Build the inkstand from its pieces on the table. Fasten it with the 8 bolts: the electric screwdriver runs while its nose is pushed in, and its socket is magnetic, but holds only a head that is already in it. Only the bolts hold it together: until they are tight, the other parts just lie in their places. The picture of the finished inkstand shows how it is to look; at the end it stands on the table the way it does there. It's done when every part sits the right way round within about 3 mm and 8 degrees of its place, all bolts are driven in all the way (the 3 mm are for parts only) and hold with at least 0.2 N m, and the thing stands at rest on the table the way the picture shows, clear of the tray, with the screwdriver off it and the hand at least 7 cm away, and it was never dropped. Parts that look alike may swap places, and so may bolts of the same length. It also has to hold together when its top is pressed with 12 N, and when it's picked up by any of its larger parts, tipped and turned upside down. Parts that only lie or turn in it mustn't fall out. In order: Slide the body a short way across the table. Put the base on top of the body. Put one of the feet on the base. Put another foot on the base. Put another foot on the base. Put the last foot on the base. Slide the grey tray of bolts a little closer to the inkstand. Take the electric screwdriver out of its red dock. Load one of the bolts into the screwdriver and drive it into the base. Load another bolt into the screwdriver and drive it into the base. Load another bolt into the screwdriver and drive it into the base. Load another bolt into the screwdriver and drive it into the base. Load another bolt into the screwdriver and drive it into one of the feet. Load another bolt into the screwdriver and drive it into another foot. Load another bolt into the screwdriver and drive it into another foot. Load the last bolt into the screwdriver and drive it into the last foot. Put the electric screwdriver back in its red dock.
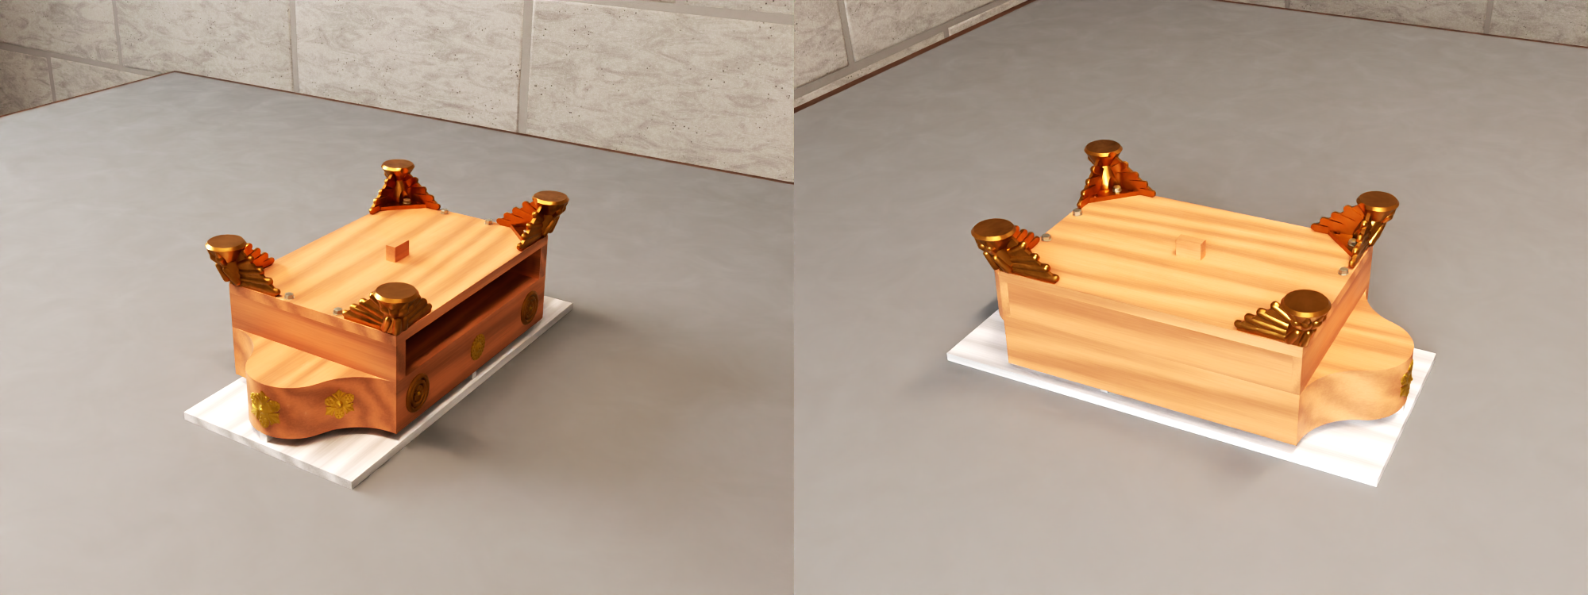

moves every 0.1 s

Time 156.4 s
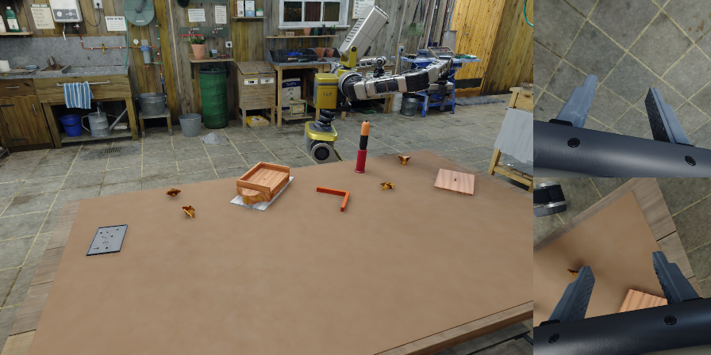C526 R706604647501600501600500496058e656559598 L683619807500600500431500572055e620576838

R506511454500533500500
R507510455499533500494
R506513454499532500500
R506515452500532500493
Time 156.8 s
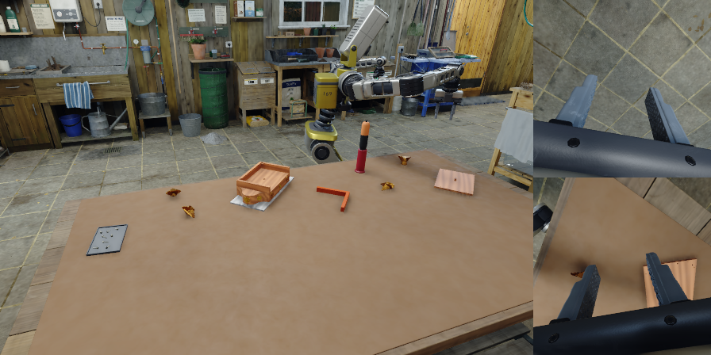C526 R708608630500600500589500454052e648563591 L683619807500600501431500572055e620576838

R506513452500532500500
R506511453500532500495
R507512452499532500500
R506514450499532500496
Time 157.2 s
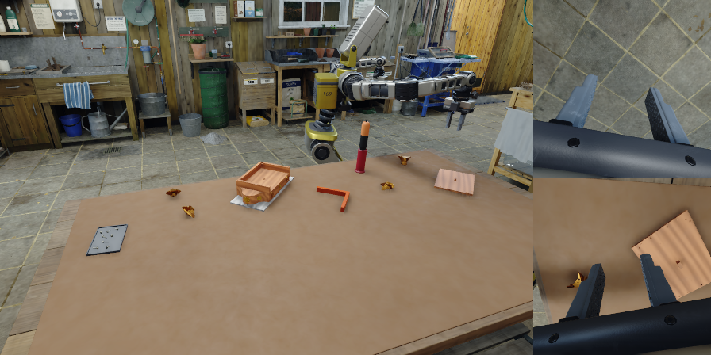C526 R711615606500600500552500415036e642566587 L683619807500600501431500572055e620576838

R505514451500532500500e493503496
R503514453500532500500
R504512453499532499500
R505512453499532500500
